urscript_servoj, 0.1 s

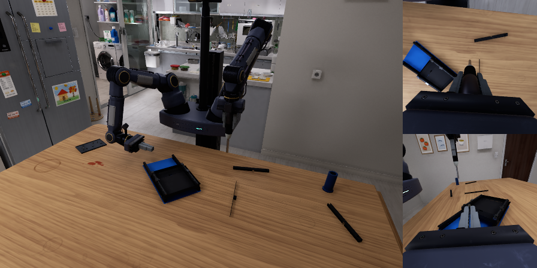R joints 10 68 -19 92 72 87 14, 449 -91 115, 0 100 -10, 100 0 0, 3. L joints 5 7 3 112 -24 62 9, 375 280 286, 0 1 -100, 1 100 1, 32. Torso joints 551. Base. Camera 1301 503 723, -83 -32 -46, -37 93 3
servoj([0.1787, 1.1945, -0.3368, 1.6091, 1.2632, 1.5251, 0.2483]) # right
rq_move(249) # right
servoj([0.0956, 0.1208, 0.0509, 1.9613, -0.4128, 1.0824, 0.1529]) # left
rq_move(181) # left
set_torso([0.551])
set_base([0.000, 0.000, 0.0000])

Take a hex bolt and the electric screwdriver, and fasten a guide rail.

rq_move(243) # right
servoj([-0.0033, 0.1789, 0.1095, 1.9502, -0.4161, 1.0914, 0.3183]) # left
rq_move(255) # left
set_base([0.000, 0.000, 0.0001])
